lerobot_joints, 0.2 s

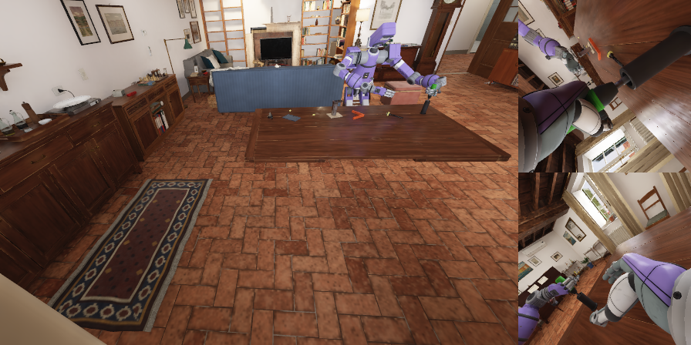R joints 110 38 -108 90 39 16 121, 561 51 955, -23 94 -25, 97 24 1, 69, tips 15 5 124, 21 89 125, 4 89 125, -13 90 122. L joints 59 43 -2 68 109 -65 -163, 655 361 944, 98 -16 -15, 18 97 15, 0, tips 17 -39 124, 18 -46 124, 6 -40 74, -10 -39 71. Torso joints 394. Base. Camera 2592 -938 1571, -80 -9 -59, -7 100 -5
{"right_j1.pos": 109.9, "right_j2.pos": 37.7, "right_j3.pos": -107.8, "right_j4.pos": 90.1, "right_j5.pos": 39.1, "right_j6.pos": 16.1, "right_j7.pos": 120.9, "right_grip.pos": 72, "right_thumb_x.pos": 14.9, "right_thumb_y.pos": 4.7, "right_thumb_z.pos": 124.3, "right_index_x.pos": 21.0, "right_index_y.pos": 88.8, "right_index_z.pos": 125.4, "right_middle_x.pos": 4.4, "right_middle_y.pos": 88.7, "right_middle_z.pos": 125.3, "right_ring_x.pos": -12.9, "right_ring_y.pos": 90.1, "right_ring_z.pos": 121.9, "left_j1.pos": 58.8, "left_j2.pos": 43.1, "left_j3.pos": -2.2, "left_j4.pos": 67.6, "left_j5.pos": 109.3, "left_j6.pos": -64.6, "left_j7.pos": -162.9, "left_grip.pos": 0, "left_thumb_x.pos": 17.0, "left_thumb_y.pos": -38.7, "left_thumb_z.pos": 124.1, "left_index_x.pos": 17.8, "left_index_y.pos": -45.9, "left_index_z.pos": 123.8, "left_middle_x.pos": 6.1, "left_middle_y.pos": -40.0, "left_middle_z.pos": 73.8, "left_ring_x.pos": -9.9, "left_ring_y.pos": -38.7, "left_ring_z.pos": 70.6, "t1.pos": 393.9, "forward.pos": 0.0, "left.pos": 0.0, "turn_left.pos": 0.0}

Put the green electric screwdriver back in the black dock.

{"right_j1.pos": 109.9, "right_j2.pos": 37.8, "right_j3.pos": -107.8, "right_j4.pos": 90.1, "right_j5.pos": 39.1, "right_j6.pos": 16.1, "right_j7.pos": 120.9, "right_grip.pos": 72, "right_thumb_x.pos": 15.0, "right_thumb_y.pos": 5.0, "right_thumb_z.pos": 124.3, "right_index_x.pos": 21.0, "right_index_y.pos": 88.5, "right_index_z.pos": 125.4, "right_middle_x.pos": 4.4, "right_middle_y.pos": 88.4, "right_middle_z.pos": 125.3, "right_ring_x.pos": -12.9, "right_ring_y.pos": 89.7, "right_ring_z.pos": 121.9, "left_j1.pos": 58.5, "left_j2.pos": 42.5, "left_j3.pos": -2.3, "left_j4.pos": 66.5, "left_j5.pos": 109.0, "left_j6.pos": -64.6, "left_j7.pos": -164.0, "left_grip.pos": 0, "left_thumb_x.pos": 20.6, "left_thumb_y.pos": -66.6, "left_thumb_z.pos": 111.1, "left_index_x.pos": 22.6, "left_index_y.pos": -20.6, "left_index_z.pos": 109.8, "left_middle_x.pos": 6.5, "left_middle_y.pos": -40.9, "left_middle_z.pos": 70.1, "left_ring_x.pos": -9.9, "left_ring_y.pos": -39.7, "left_ring_z.pos": 66.1, "t1.pos": 394.0, "forward.pos": 0.0, "left.pos": -0.2, "turn_left.pos": 0.0}
